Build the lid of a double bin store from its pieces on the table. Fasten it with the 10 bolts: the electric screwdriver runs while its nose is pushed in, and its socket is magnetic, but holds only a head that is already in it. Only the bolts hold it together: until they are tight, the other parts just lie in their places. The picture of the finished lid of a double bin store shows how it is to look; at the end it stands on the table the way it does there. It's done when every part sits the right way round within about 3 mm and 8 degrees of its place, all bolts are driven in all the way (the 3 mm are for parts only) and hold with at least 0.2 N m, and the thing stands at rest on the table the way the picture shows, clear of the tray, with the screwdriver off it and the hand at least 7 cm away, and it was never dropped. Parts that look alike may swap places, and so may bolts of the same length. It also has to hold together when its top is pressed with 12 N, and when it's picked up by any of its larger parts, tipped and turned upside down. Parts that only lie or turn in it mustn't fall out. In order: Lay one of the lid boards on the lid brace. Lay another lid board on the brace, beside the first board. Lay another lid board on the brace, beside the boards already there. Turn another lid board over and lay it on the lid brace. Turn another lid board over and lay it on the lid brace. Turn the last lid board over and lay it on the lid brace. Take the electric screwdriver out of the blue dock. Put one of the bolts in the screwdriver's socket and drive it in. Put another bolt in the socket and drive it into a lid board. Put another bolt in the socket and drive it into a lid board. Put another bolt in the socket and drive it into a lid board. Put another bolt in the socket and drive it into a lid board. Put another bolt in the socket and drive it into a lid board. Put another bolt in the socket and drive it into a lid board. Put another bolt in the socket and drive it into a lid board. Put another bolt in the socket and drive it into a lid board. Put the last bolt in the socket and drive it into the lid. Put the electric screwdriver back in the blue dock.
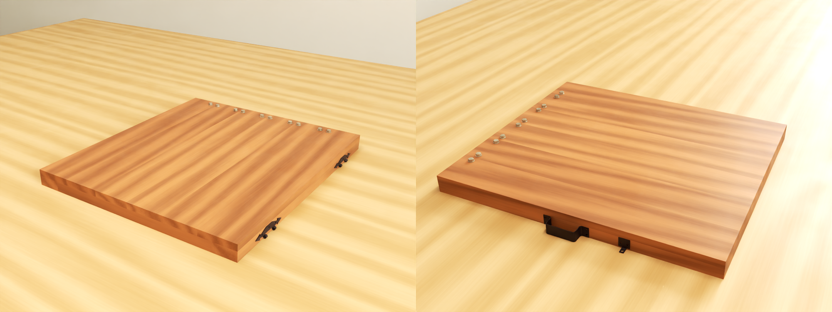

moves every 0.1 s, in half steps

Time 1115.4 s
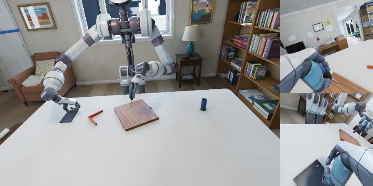C529 R344682514500600500595500532000t524543633i527573635m508554593e312595606 L473644502470589465506539592022t521464653i534421654m509422654e566644626

hold
hold
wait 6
Lt503468488
hold
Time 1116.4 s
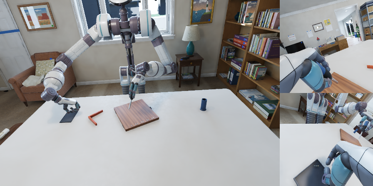C529 R344682514500600500594500533000t524543633i527573635m508554593e312595605 L473644502470589465506538592022t522464653i534421654m509422654e566644626

hold
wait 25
R500500502
R499502504
R498504509
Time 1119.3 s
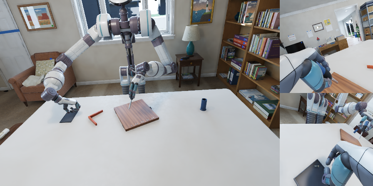C529 R344682514500600500594500533000t524543633i527573635m508554593e312595605 L473644502470589465506538592022t521464653i534421654m509422654e566644626

R496506511
R496506511
R496506509
R496504509
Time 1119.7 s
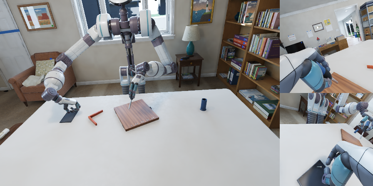C529 R343683516500600500594500533000t524543633i527573635m508554593e311595607 L473644502470589465506538592022t521464653i534421654m509422654e566644626

R496504509
R498504511
R498504511
R496504511
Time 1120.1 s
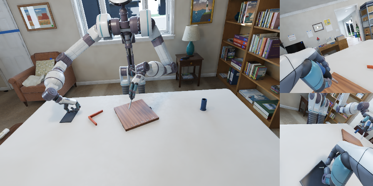C529 R343684518500600500594500533000t524543633i527573635m508554593e311595609 L473644502470589465506538592022t521464653i534421654m509422654e566644626

R496506509
R499508504
R500508500
R500510500
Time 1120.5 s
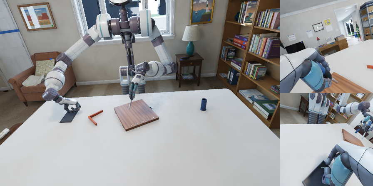C529 R342686519500600500594500533000t524543633i527573635m508554593e311595610 L473644502470589465506538592022t521464653i534421654m509422654e566644626

R500508500
R500508500
R498506498
R495502497
